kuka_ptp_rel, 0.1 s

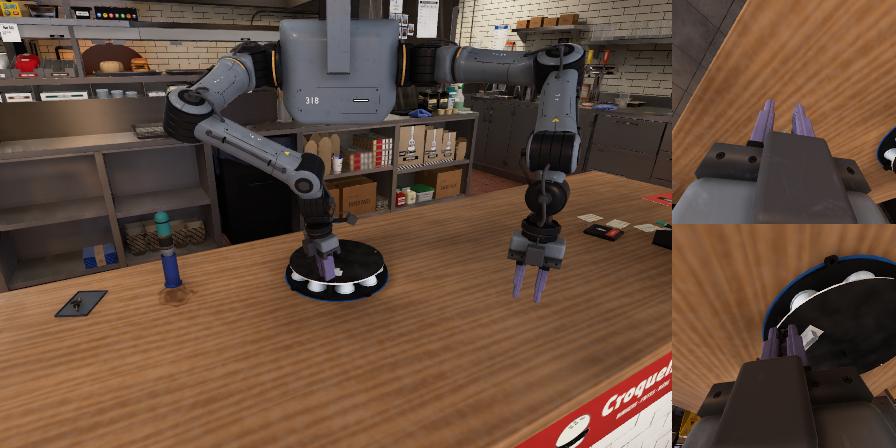R joints 75 17 -115 103 -57 -12 -132, 322 -23 74, -12 13 -98, -82 -57 2, 13. L joints 92 52 -121 83 -57 4 95, 522 398 147, 6 -3 -100, -46 -89 0, 28. Torso joints 491. Base. Camera 1249 25 597, -92 -3 -38, -3 100 0

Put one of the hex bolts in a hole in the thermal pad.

R: PTP_REL {A1 -0.04, A2 0.07, A3 0.07, A4 -0.10, A5 0.13, A6 0.22, A7 -0.18}
R: GRIP(0.0)
